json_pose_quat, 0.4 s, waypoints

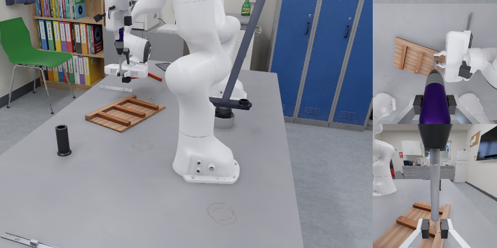R 480 -83 144, 0 100 5, 100 0 0, 16. L 479 -75 321, -1 0 -100, 0 -100 0, 35. Camera -71 1325 632, 15 -89 -44, -98 -19 5
{"right": {"position": [0.480, -0.083, 0.144], "rotation": [0.512, -0.489, -0.488, -0.510], "gripper": 0.016}, "left": {"position": [0.479, -0.075, 0.321], "rotation": [0.001, -1.000, 0.000, 0.007], "gripper": 0.035}}

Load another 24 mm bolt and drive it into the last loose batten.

{"right": {"position": [0.474, -0.120, 0.136], "rotation": [0.472, -0.487, -0.528, -0.511], "gripper": 0.011}, "left": {"position": [0.479, -0.067, 0.320], "gripper": 0.000}}
